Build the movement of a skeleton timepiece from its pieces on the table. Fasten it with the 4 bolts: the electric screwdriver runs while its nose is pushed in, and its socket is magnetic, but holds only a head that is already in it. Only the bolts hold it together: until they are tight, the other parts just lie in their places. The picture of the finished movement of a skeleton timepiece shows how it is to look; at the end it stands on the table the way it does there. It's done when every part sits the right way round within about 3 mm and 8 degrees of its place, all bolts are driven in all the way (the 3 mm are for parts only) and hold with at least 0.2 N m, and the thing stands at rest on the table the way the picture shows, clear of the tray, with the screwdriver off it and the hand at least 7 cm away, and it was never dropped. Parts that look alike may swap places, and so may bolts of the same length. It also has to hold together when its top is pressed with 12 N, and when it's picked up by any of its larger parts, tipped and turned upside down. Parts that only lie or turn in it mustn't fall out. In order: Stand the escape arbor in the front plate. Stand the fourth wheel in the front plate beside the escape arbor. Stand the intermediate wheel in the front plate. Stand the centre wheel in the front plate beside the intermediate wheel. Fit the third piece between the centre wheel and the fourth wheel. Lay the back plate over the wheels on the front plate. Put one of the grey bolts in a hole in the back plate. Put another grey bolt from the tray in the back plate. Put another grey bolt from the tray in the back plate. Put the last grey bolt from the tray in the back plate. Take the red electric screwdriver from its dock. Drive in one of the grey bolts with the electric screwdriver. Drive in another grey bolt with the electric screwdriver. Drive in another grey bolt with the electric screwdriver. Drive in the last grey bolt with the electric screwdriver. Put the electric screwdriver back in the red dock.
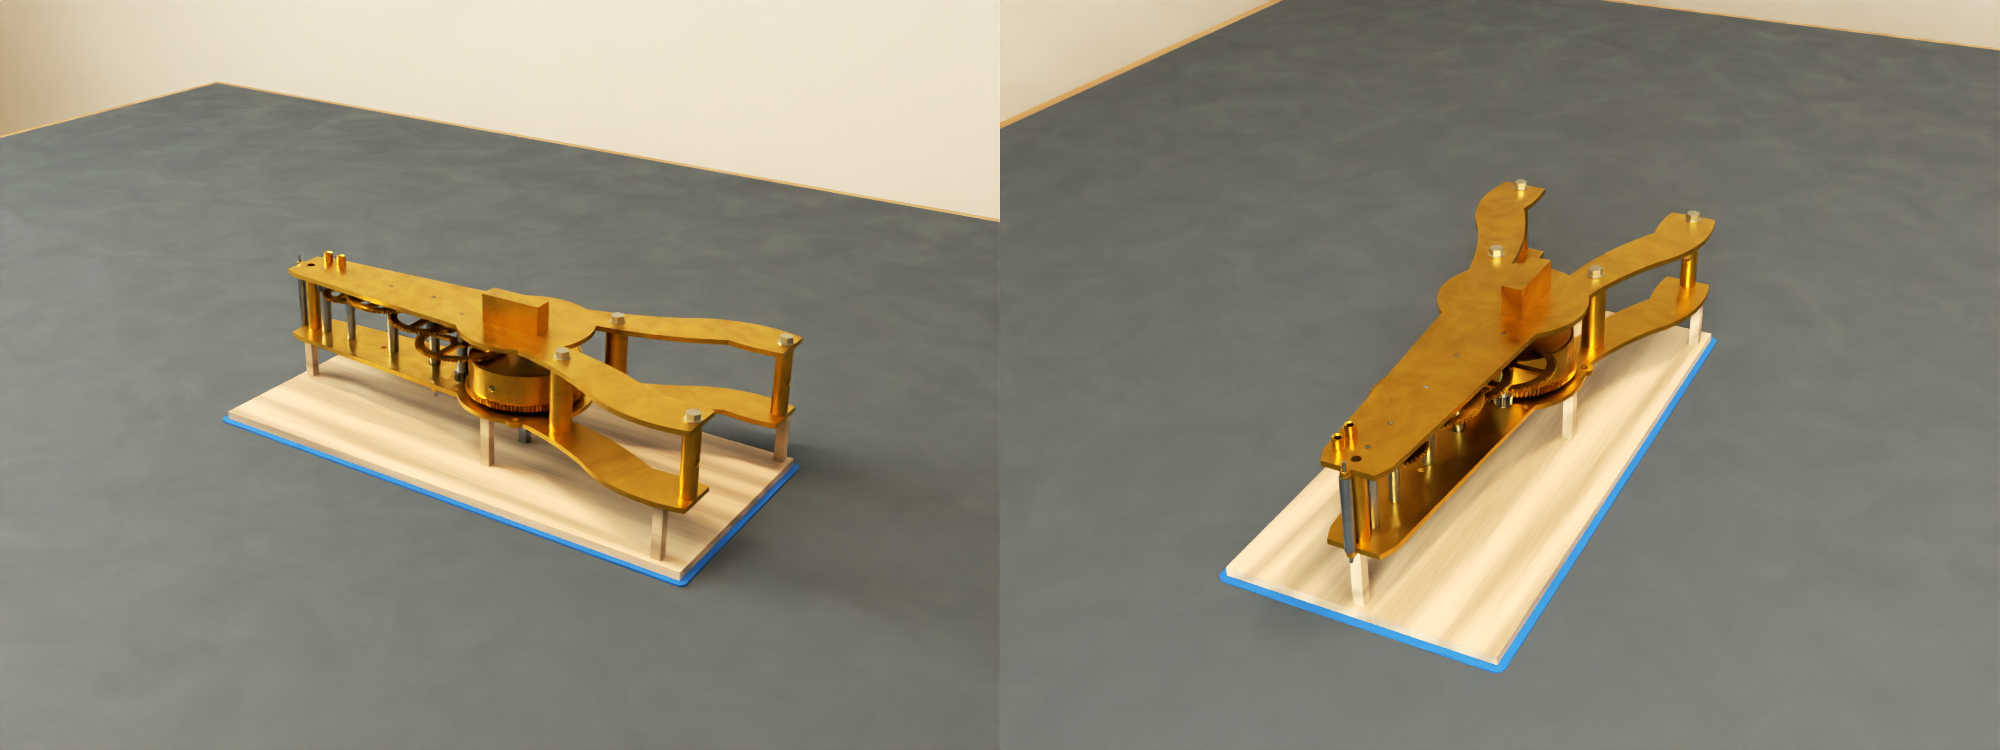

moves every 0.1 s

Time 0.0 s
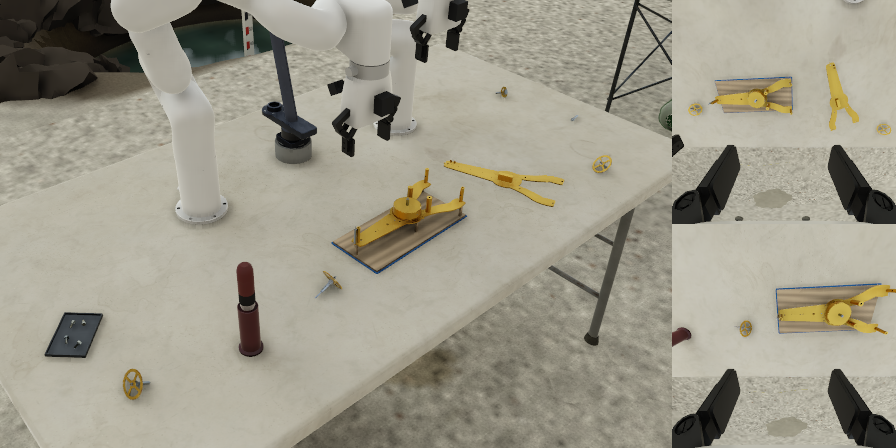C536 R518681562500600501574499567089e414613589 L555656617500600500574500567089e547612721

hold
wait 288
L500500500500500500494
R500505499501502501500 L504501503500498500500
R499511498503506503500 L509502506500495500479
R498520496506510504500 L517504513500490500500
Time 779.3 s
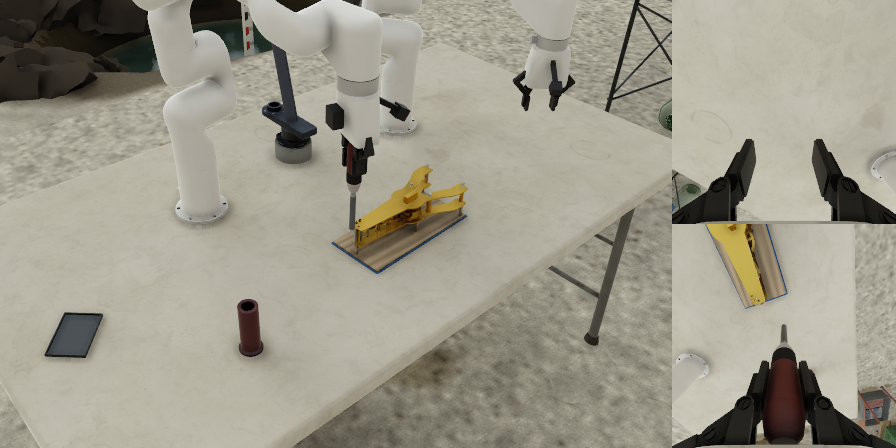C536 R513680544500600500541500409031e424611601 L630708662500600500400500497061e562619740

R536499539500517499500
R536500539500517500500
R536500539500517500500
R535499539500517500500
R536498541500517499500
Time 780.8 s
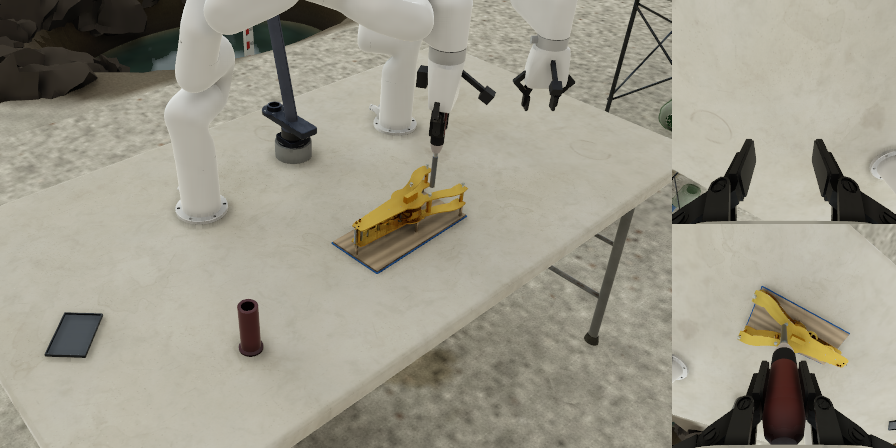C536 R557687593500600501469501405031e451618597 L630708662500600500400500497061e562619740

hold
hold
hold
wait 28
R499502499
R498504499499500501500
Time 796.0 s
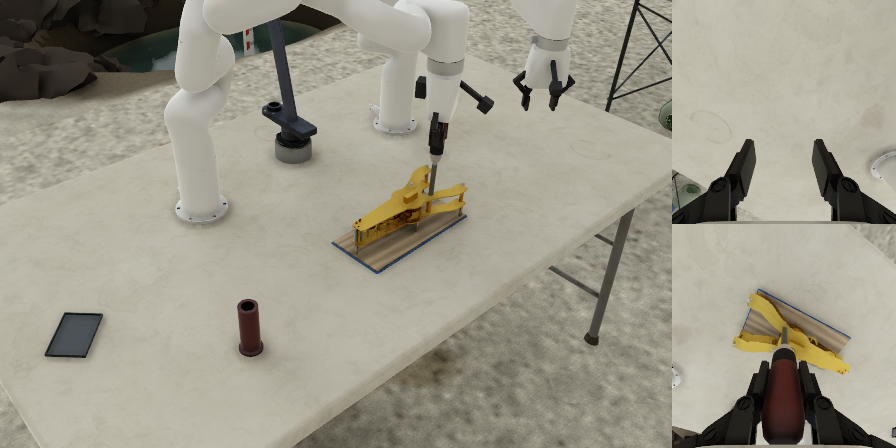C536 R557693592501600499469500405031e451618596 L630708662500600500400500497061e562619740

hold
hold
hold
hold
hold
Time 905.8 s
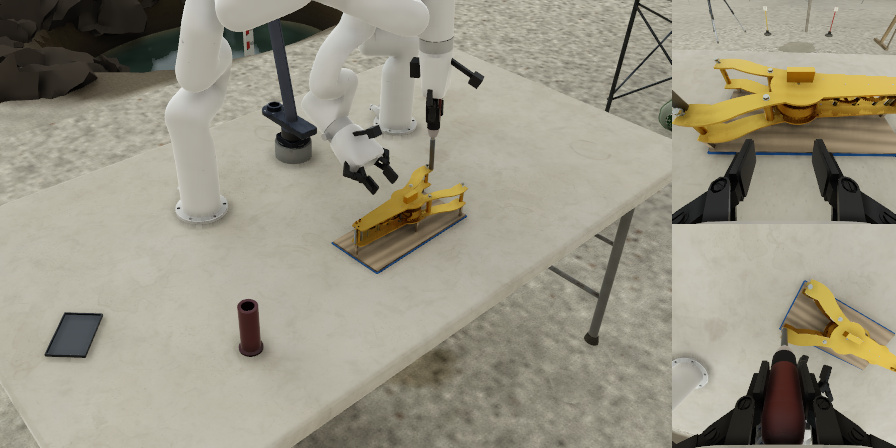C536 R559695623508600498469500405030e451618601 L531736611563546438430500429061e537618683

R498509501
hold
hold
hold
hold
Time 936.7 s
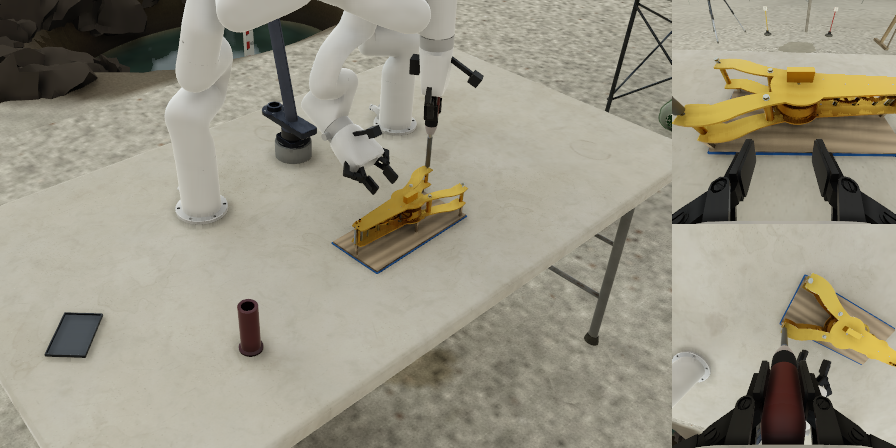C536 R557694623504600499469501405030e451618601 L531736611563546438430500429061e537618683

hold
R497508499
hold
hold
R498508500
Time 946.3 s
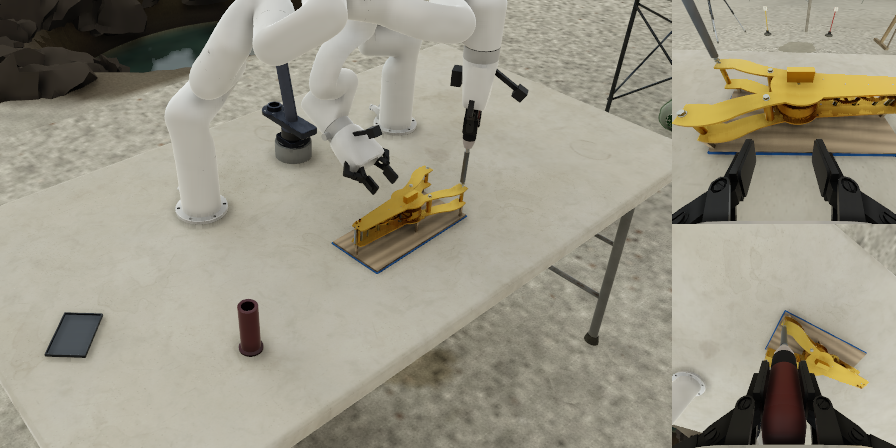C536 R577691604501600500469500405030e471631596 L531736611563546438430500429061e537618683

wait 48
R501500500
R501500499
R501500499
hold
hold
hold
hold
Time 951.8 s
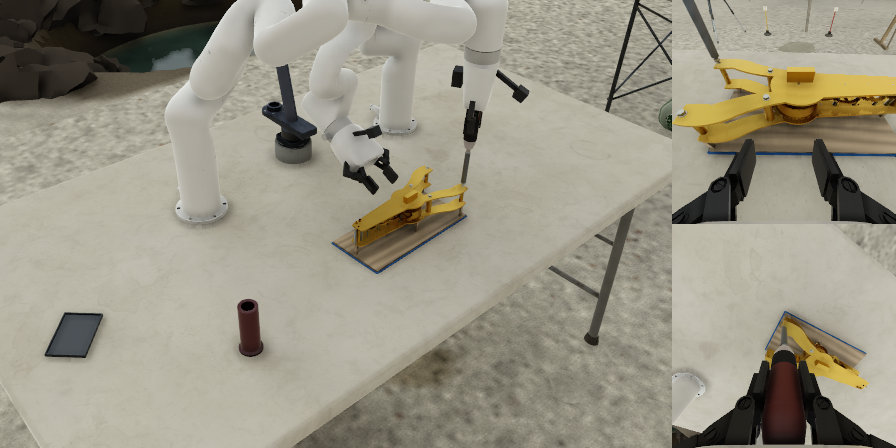C536 R578692604501600500469500405030e471631595 L531736611563546438430500429061e537618683

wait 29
R500500500
R500501500
R499502500
R499502500
R499502500
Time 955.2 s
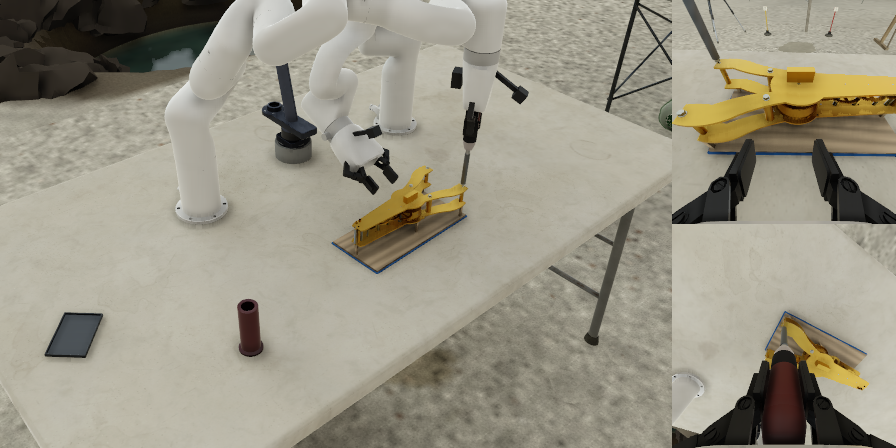C536 R577692604501600500469500405030e471631595 L531736611563546438430500429061e537618683

R499503500
R499504500
hold
hold
R499503500
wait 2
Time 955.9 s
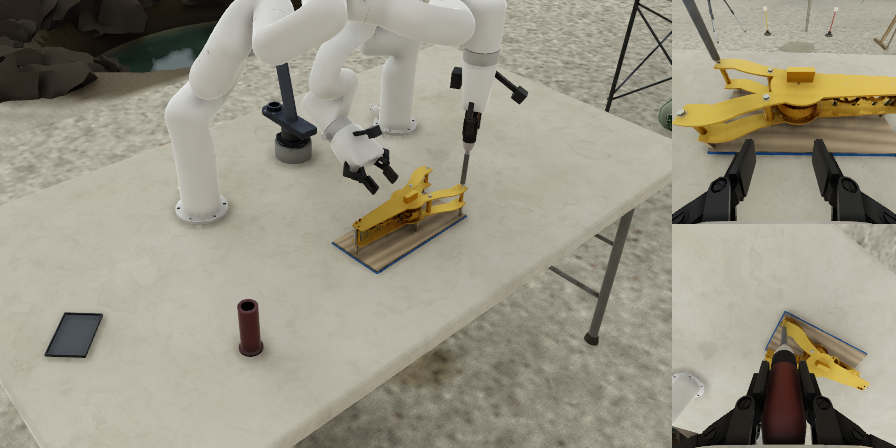C536 R577692604501600500469500405030e470631595 L531736611563546438430500429061e537618683

hold
hold
hold
R499502501
hold
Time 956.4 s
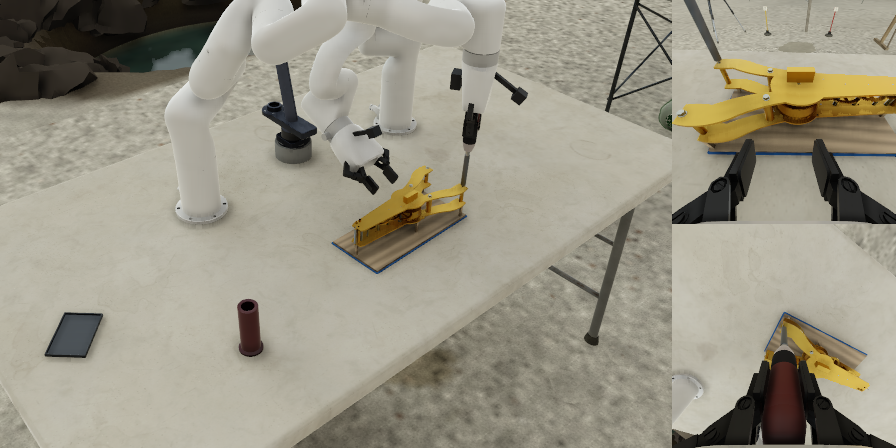C536 R577693604502600499469500405030e470630595 L531736611563546438430500429061e537618683

hold
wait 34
R499504501
R499505501
R499506500
R499506500
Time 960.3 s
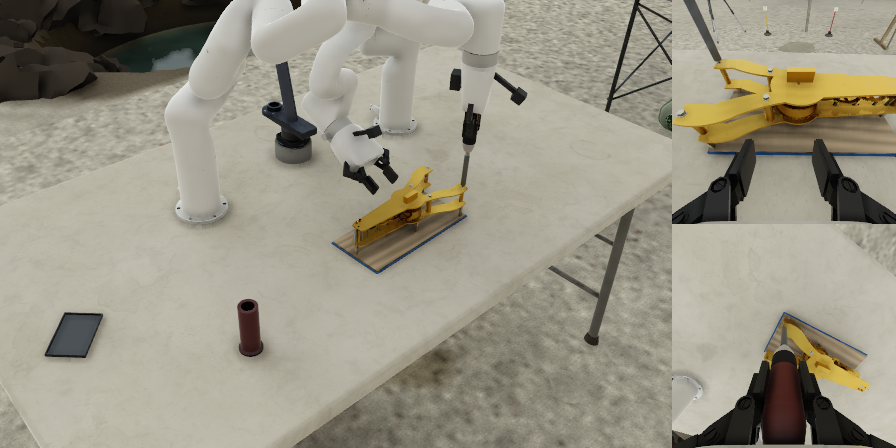C536 R577693604502600499469499405030e470630595 L531736611563546438430500429061e537618683

R499507500
R498507501
hold
R498507500
R499508500
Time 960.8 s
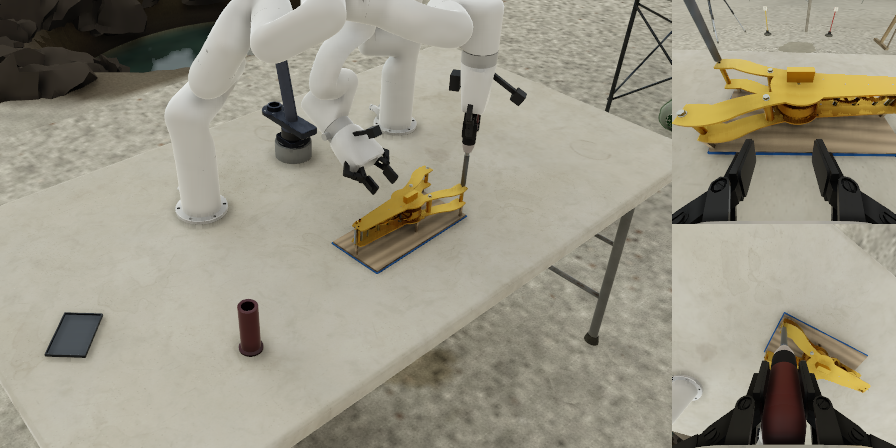C536 R577694604502600499469500405030e469630595 L531736611563546438430500429061e537618683

hold
R498508501
R498508501
hold
R499508500
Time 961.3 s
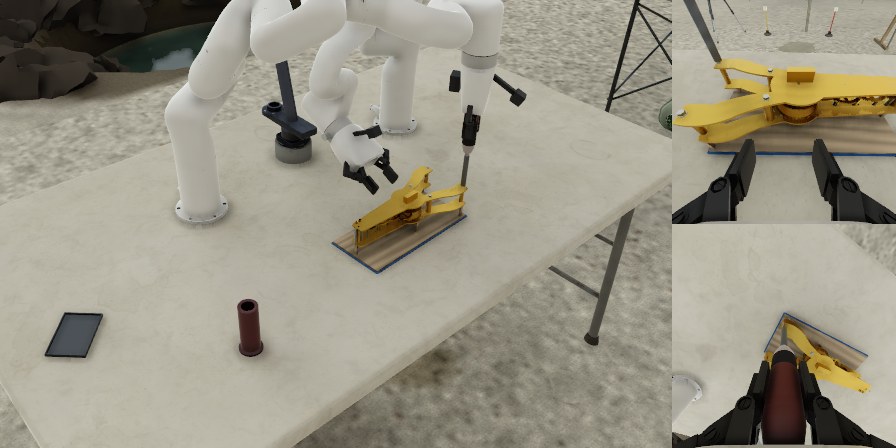C536 R577694604502600499469500405030e469630595 L531736611563546438430500429061e537618683

R498509500
hold
hold
hold
hold
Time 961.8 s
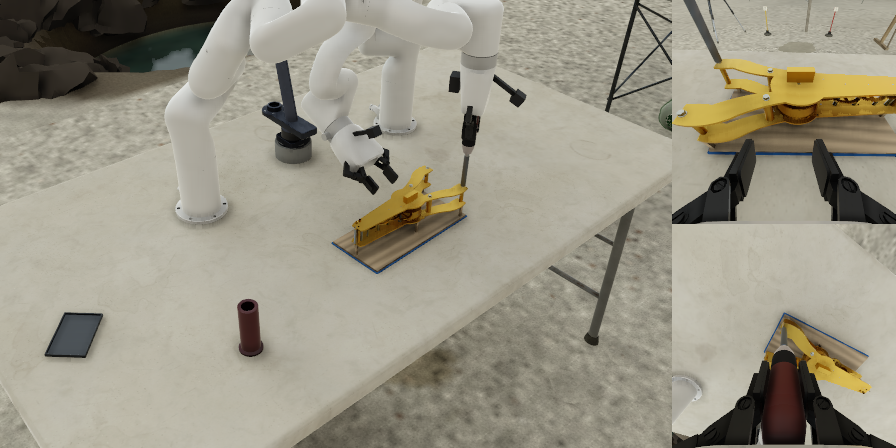C536 R577695604503600499469500405030e469630595 L531736611563546438430500429061e537618683

R498509500
hold
hold
hold
hold
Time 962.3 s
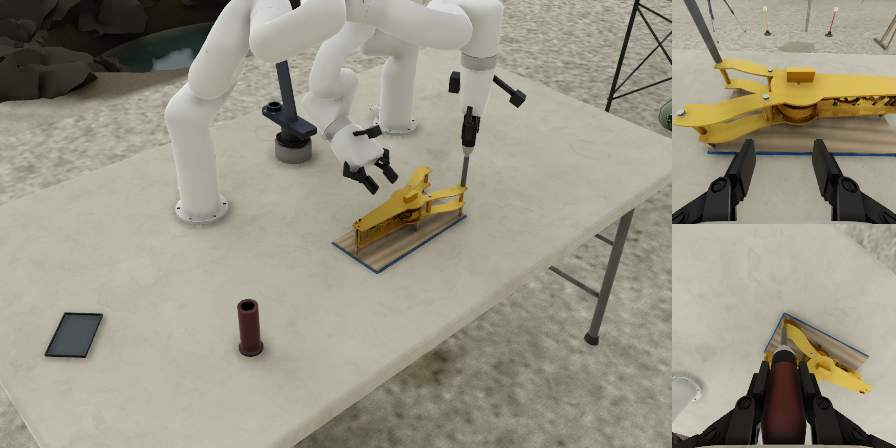C536 R577695604503600499469500405030e469630595 L531736611563546438430500429061e537618683

R498509501
hold
hold
R498509500
hold
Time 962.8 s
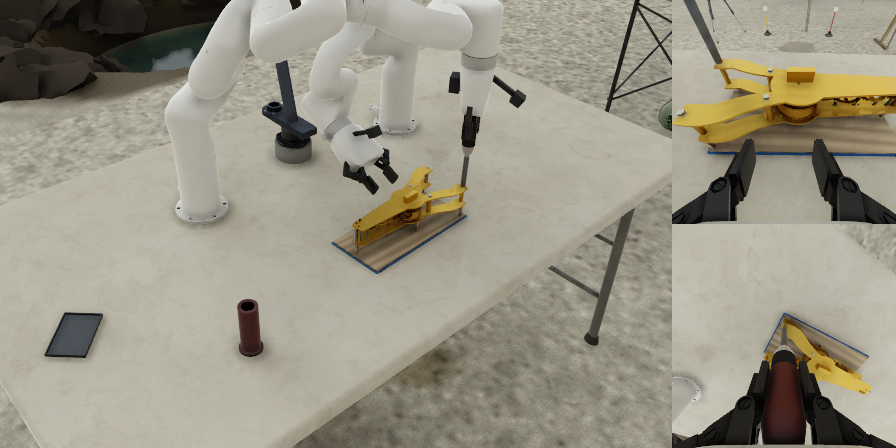C536 R577695604503600499469500405030e469630595 L531736611563546438430500429061e537618683

R498509500
hold
hold
hold
hold
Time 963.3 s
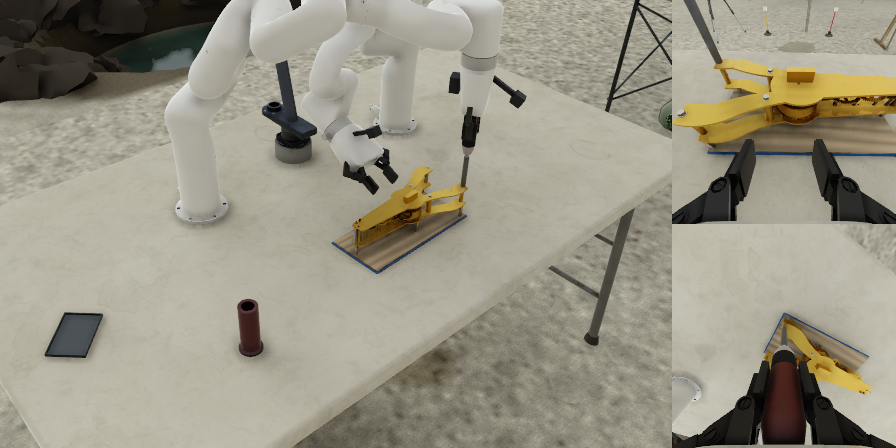C536 R577695604503600499469500405030e469630595 L531736611563546438430500429061e537618683

hold
hold
hold
R498510501
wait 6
Re501500507
hold
hold
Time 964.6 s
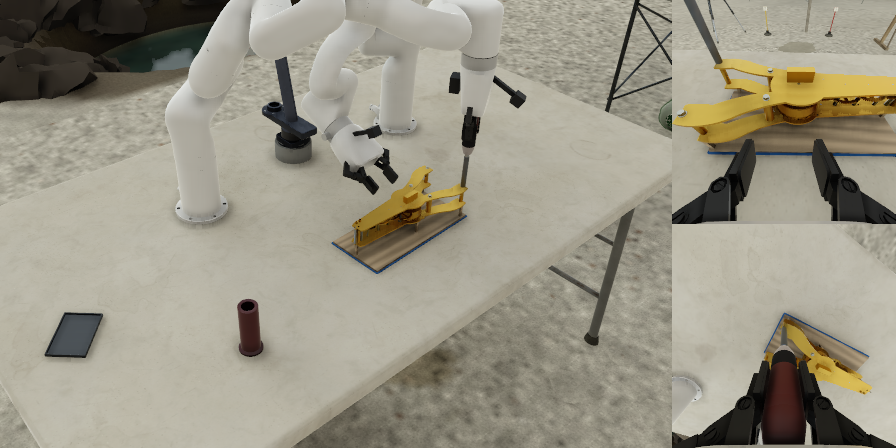C536 R577695604502600499469500405030e469629597 L531736611563546438430500429060e537618683

hold
hold
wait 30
R498508500
R499505500
R500503500
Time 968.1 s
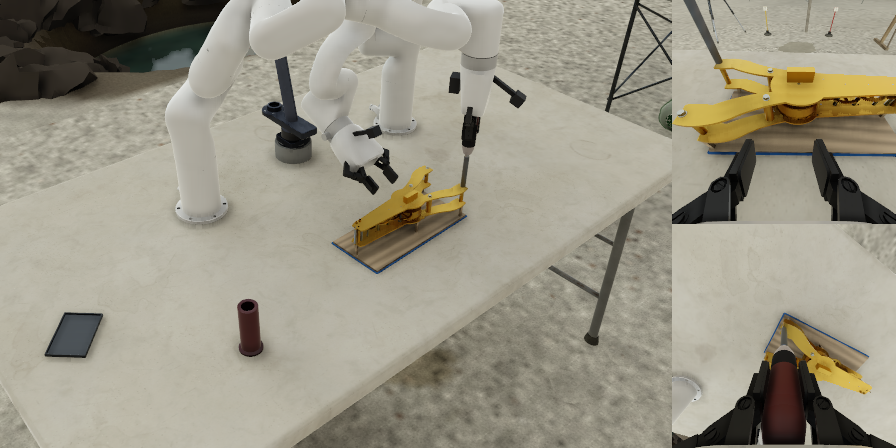C536 R577695604502600499469500405030e469630597 L531736611563546438430500429061e537618683

R500500500
R500497501
R501494501
R501488501
R500482501
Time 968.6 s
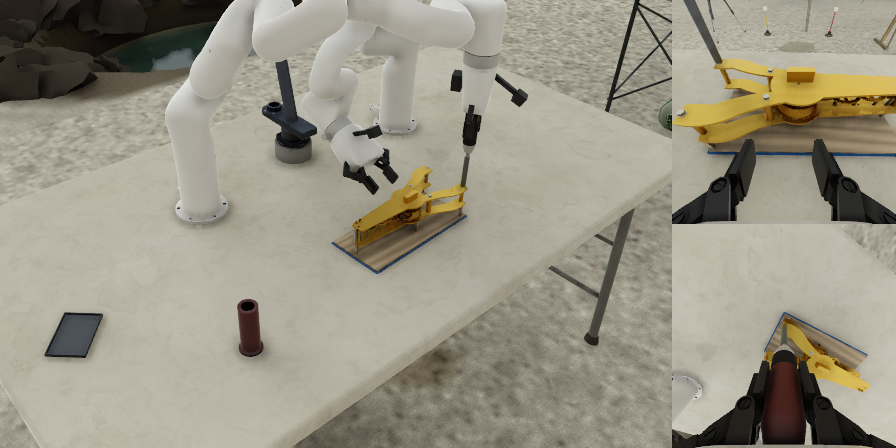C536 R577694604501600499469499405030e471631597 L531736611563546438430500429061e537618683

R499480501
R500487500
R500494500
R501496500
hold
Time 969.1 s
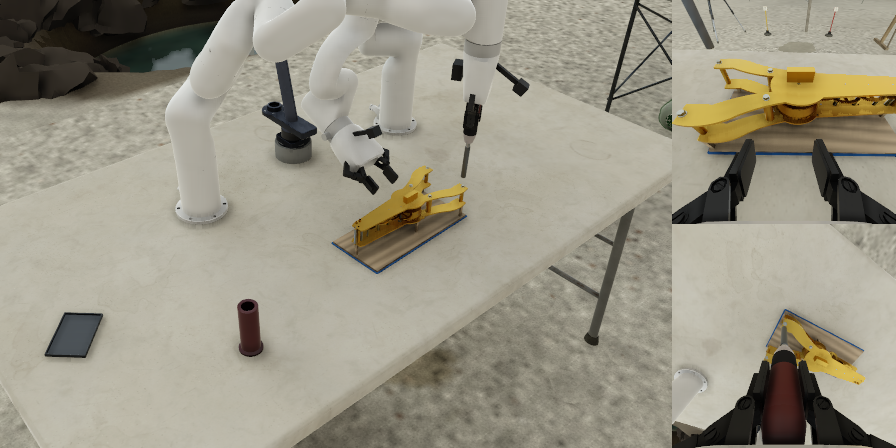C536 R577688604501600500469500405030e471631598 L531736611563546438430500429061e537618683

hold
hold
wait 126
R500497500 L500499500501500501500
R500492500 L500496501504500503500
R497486498500499500500 L501491502507500507500
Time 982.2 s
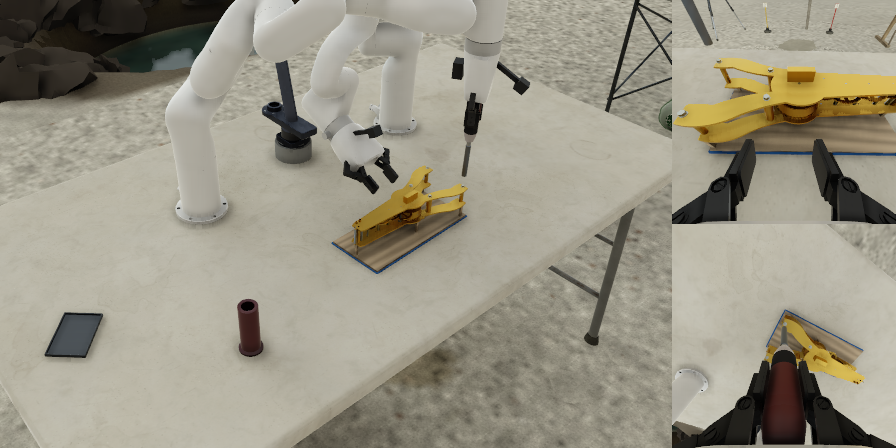C536 R577687604501600500469500405030e471631598 L531736611563548439430500429061e538617686

R489484490500496500500 L502485504512500512500
R480485481500493500500 L503480506517500516500
R473492473500490500500 L503476507520501518500
R471499472500489500500 L503475507519501519500e499498552
R469501470500488501500 L504472505519500520500e511500539
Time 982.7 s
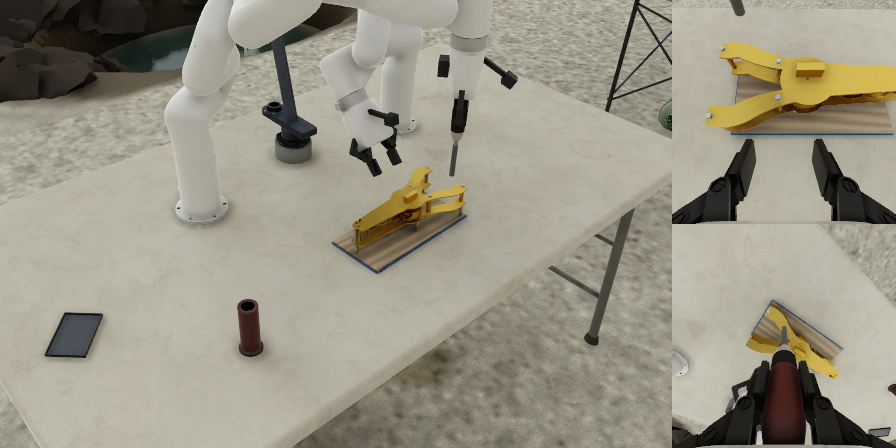C536 R567682594502600499483500401030e459622595 L532725615545579457429502430061e536612715

R468497470500488500500 L503473506520501521500
R466497468500488500500 L504472508521501522500
R466498467500487500500 L504471511523501522500
R464499464500486501500 L507473517522504520500
R464498464500486501500 L514480527517508515500
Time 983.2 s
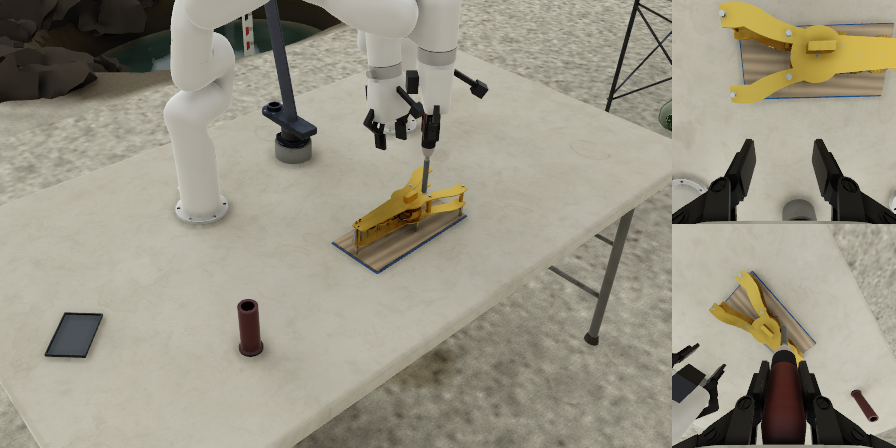C536 R549681576502600500508499400030e443615595 L535709620510599490426501433061e544612725

R463497465500486501500 L521488533511511509500e512505523
R463497464501486500500 L523495534506511504500
R464496464501486500500 L522500531503509501500
R464497465500486500500 L519500525501505501500
R465497467500486500500 L514499518501503500500
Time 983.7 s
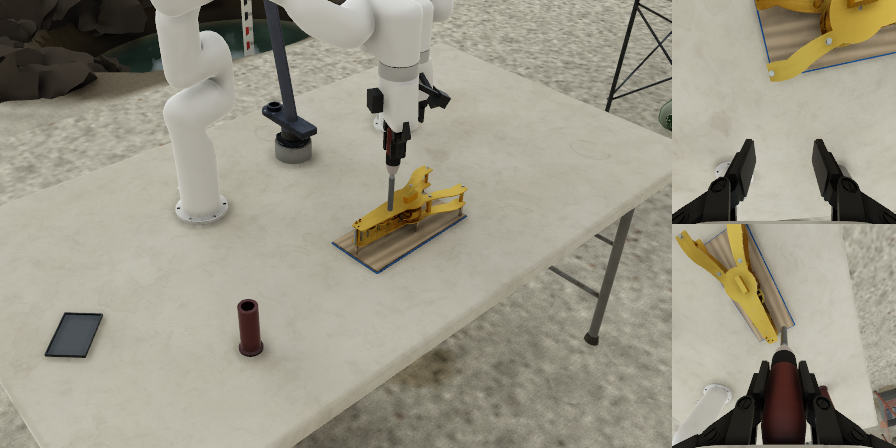C536 R530680556502600501534500406030e430612598 L545706636500600499416500446061e548617740

R463498465500486501500 L510500513
R462499464500486501500 L506500508
R465499466500486500500
R466499465500486500500
R464499464500486500500 L500500500
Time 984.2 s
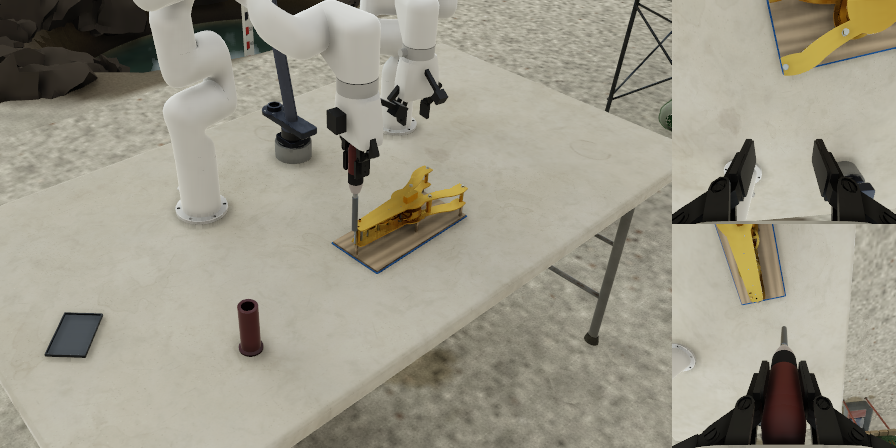C536 R511679537502600501557500418030e424611600 L548706640501600500415500447061e548618744

R462497463500486500500
R463496464500486500500
R463497465500486501500
R463497464500487501500
R463498464500486500500
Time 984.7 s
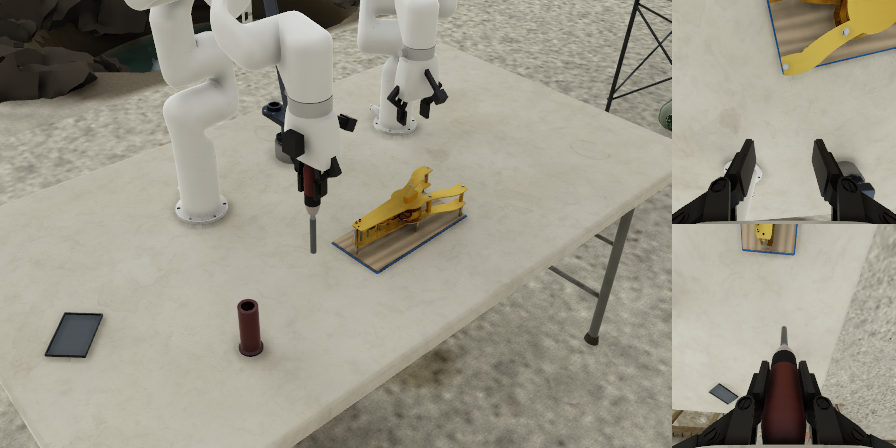C536 R491678517502600501577500436030e422611599 L548706640501600500415501447061e548618744

R463499465500486500500
R464499466500486500500
R463500465499486500500
R465501467500487500500
R469497469500488500500
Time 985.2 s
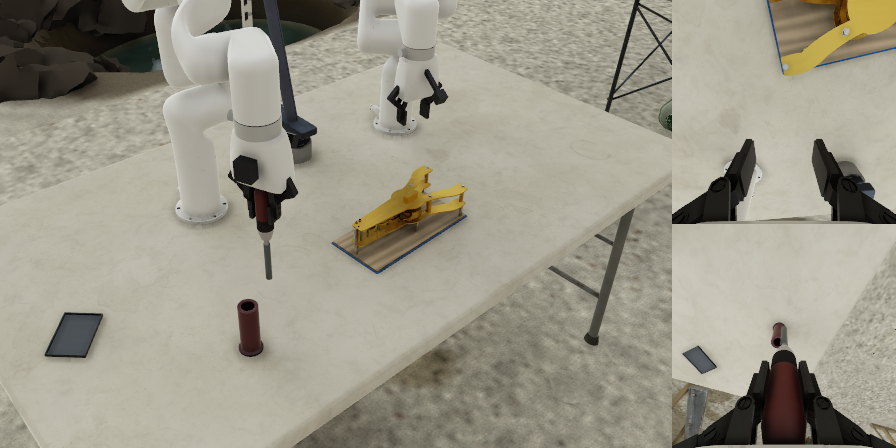C536 R471678498502600502591499459030e424612593 L548706640501600500415501447061e548618744

R478500477500491500500
R486507483499494501500
R492511490499496501500
R497511497
R498506499
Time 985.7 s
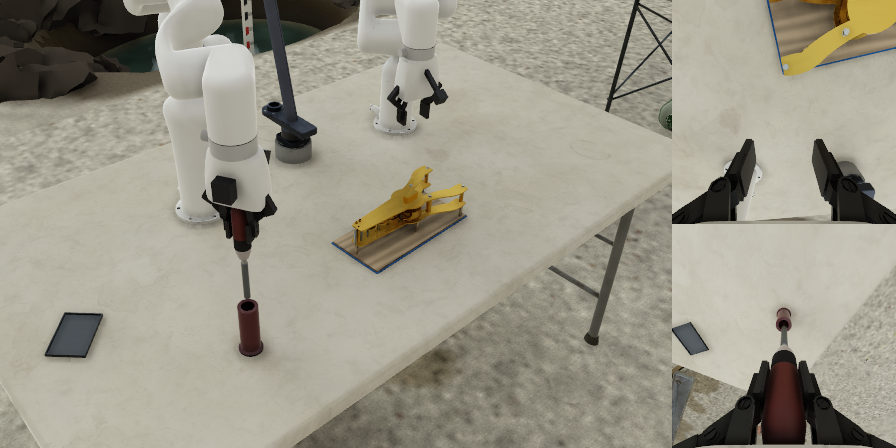C536 R464682490501600501595500469030e426613589 L548706640501600500415501447061e548618744

hold
R501499500
hold
hold
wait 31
R500502500
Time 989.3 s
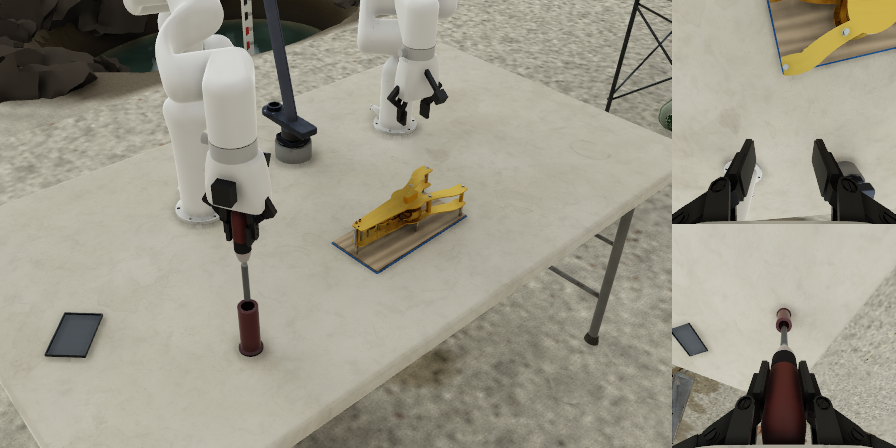C536 R464683490501600501595500469030e426613589 L548706640501600500415501447061e548618744

R499508501
R499514501
R499517501
R500520500
R499524500
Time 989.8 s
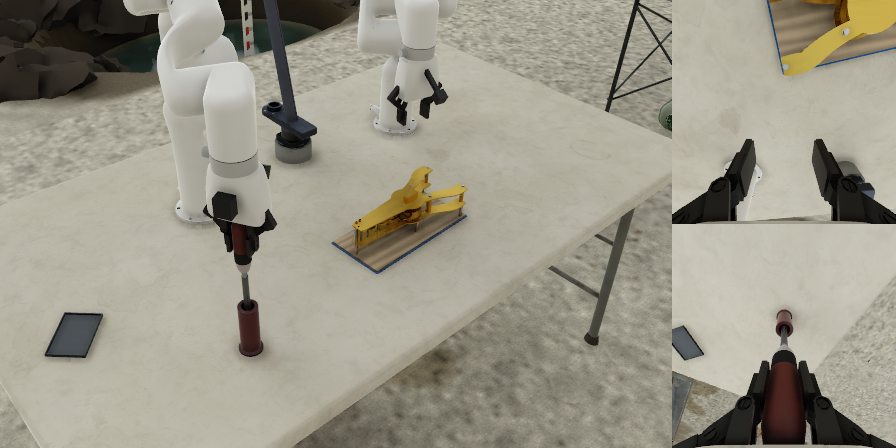C536 R464690490501600501595500469030e426613589 L548706640501600500415501447061e548618744

R499527501
R499527501
R500527501
R500524499
R501521499
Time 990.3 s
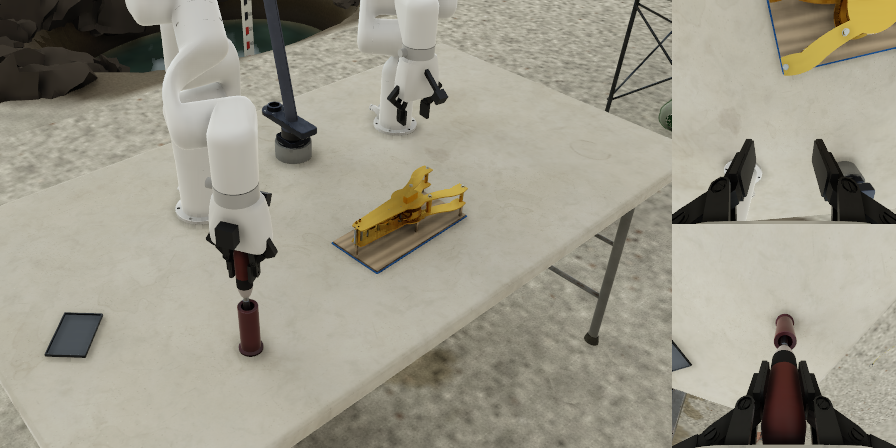C536 R463705490501600501595500469030e428613586 L548706640501600500415501447061e548618744

R501513500500500499500
R501507501
R500502500500500500500
hold
hold
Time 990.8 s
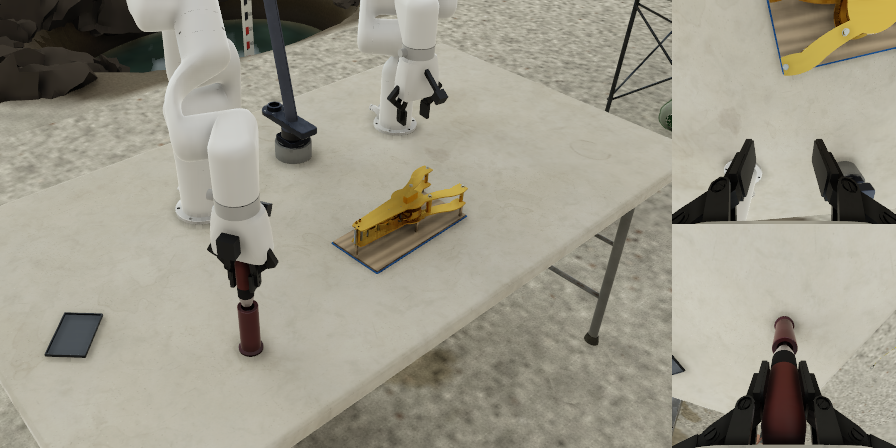C536 R464710490501600501595499469030e429614585 L548706640501600500415501447061e548618744

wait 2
R500500500
R500502500
R500503500
R500504500
R500504500
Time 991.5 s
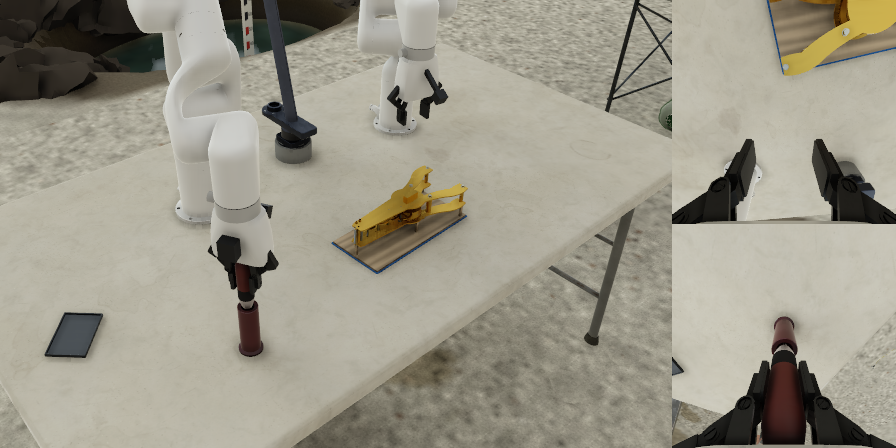C536 R464711490501600501595499469030e430614584 L548706640501600500415501447061e548618744

R500504500
R500503499
R500503499
R499504500
R499504499
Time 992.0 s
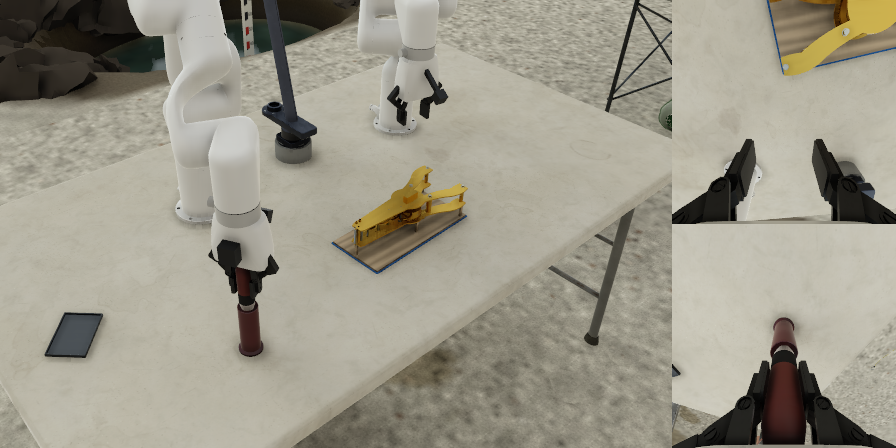C536 R464713490501600501595499469030e430614584 L548706640501600500415501447061e548618744

R499503499
R500499500
R499499500
hold
hold
hold
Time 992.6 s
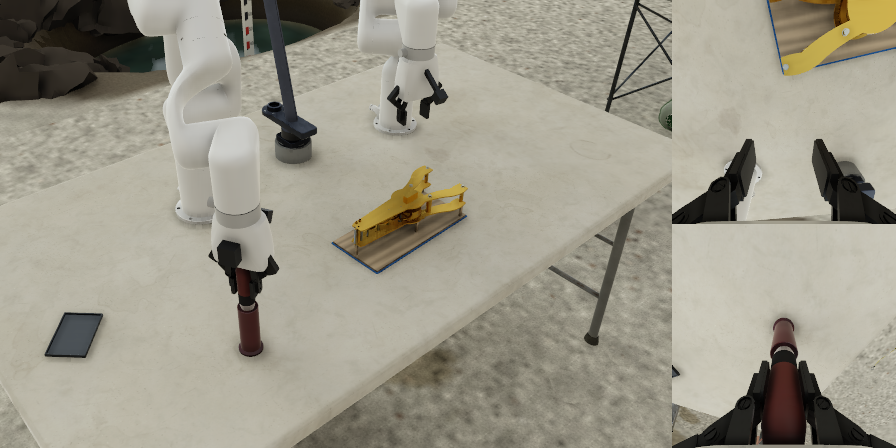C536 R464713490502600501595499469030e430614584 L548706640501600500415501447061e548618744

hold
hold
hold
R499500499500500500522
hold
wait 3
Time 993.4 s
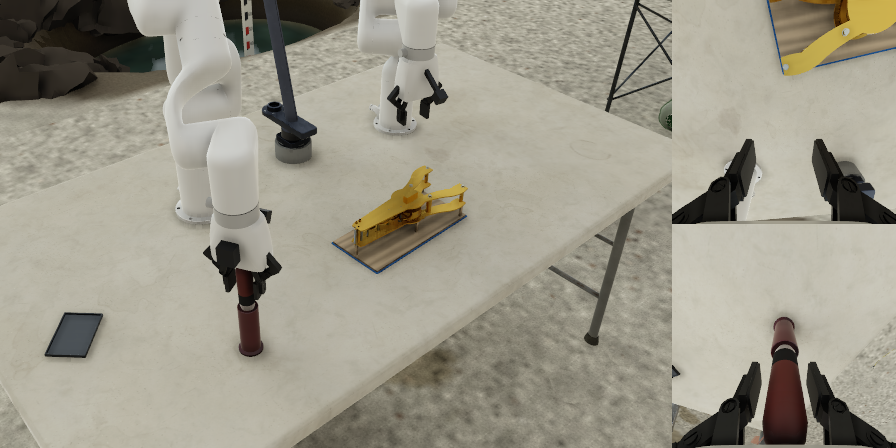C536 R463713490502600501595499468053e430614584 L548706640501600500415501447061e548618744

hold
hold
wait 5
R500495500
R500489501
R501479500
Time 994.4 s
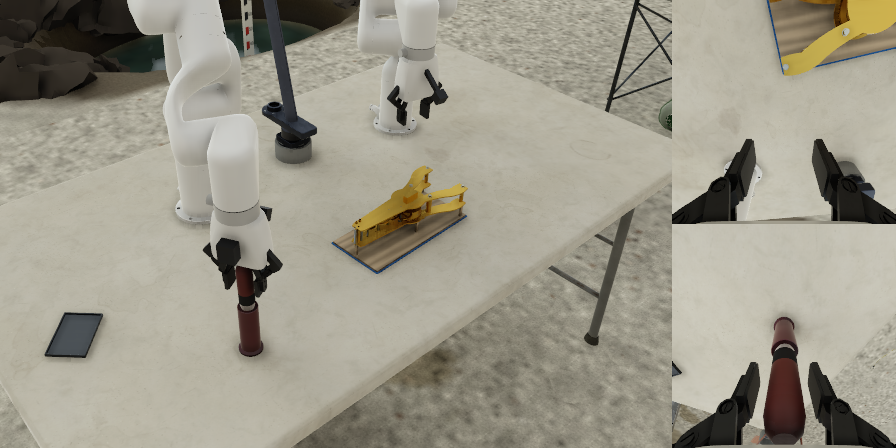C536 R464711490502600501595499469052e429614584 L548706640501600500415501447061e548618744

R501472500
R500468499
R500471499
R500477499
R501484500
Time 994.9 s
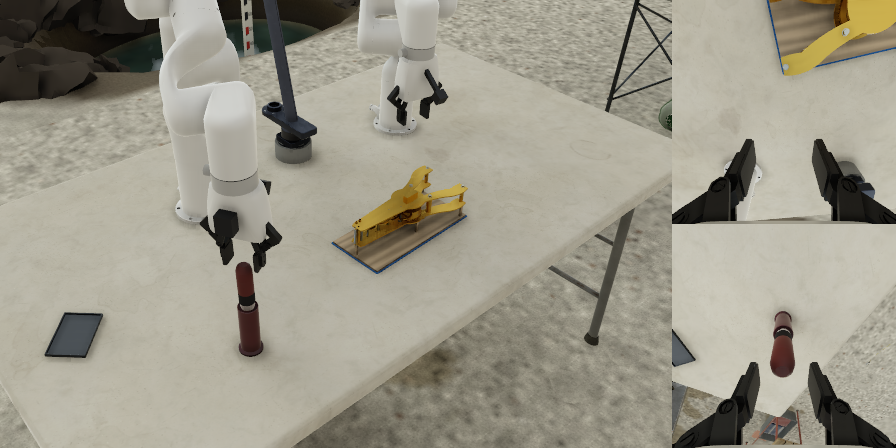C536 R464696489502600501595499469052e427613588 L548706640501600500415501447061e548618744

R500494501
R501497500
hold
hold
hold
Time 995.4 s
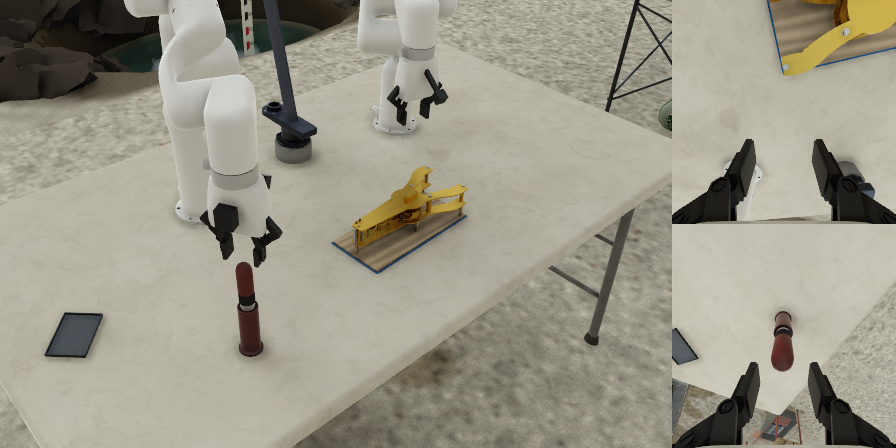C536 R464694490502600501595499469052e427613588 L548706640501600500415501447061e548618744

hold
hold
hold
hold
hold
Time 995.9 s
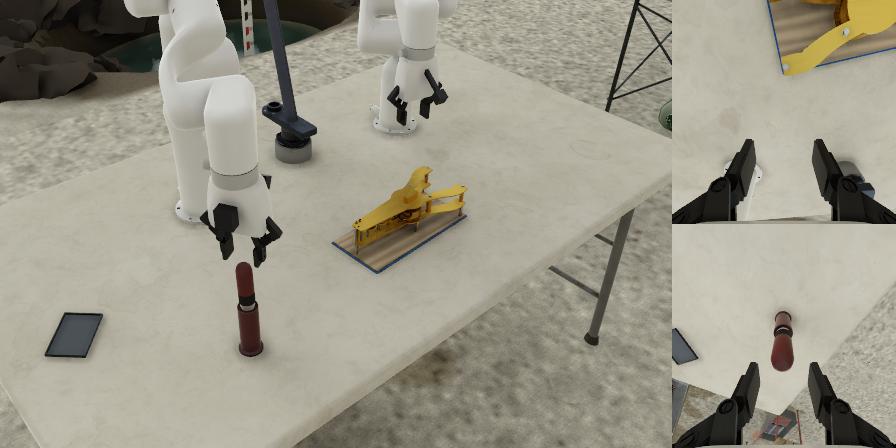C536 R464694490502600502595499469052e427613588 L548706640501600500415501447061e548618744

done
